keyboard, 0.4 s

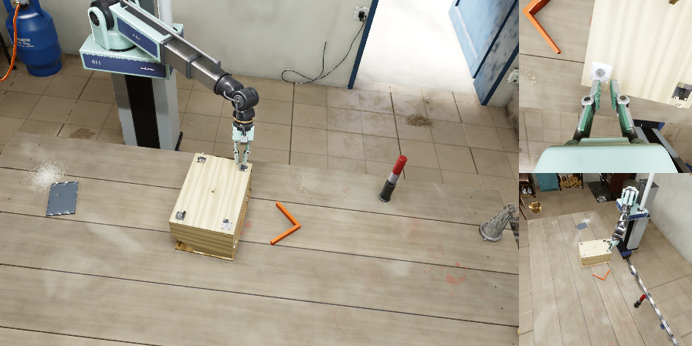R 29 1167 1075, 0 95 -32, -100 -3 -8, 16. Base. Camera 1339, 6 75 65, 100 -8 0

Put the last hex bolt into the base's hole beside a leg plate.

> a30 r39 s4 e2 l2 z3
